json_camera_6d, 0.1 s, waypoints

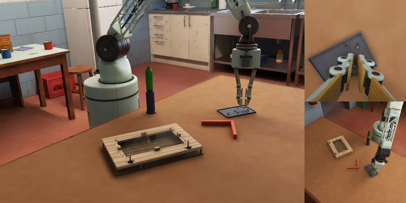R 417 3 1451, 1 97 24, 96 6 -28, 10. Base. Camera 574, -5 -94 -35
{"arm": {"position": [0.417, 0.003, 1.451], "rotation": [0.288, -0.229, 0.930, 0.957, 0.058, -0.283], "gripper": 0.010}, "base": [0.000, 0.000, 0.000]}

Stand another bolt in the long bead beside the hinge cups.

{"arm": {"position": [0.415, -0.012, 1.448], "rotation": [0.274, -0.346, 0.897, 0.961, 0.072, -0.266], "gripper": 0.010}, "base": [0.000, 0.000, 0.000]}
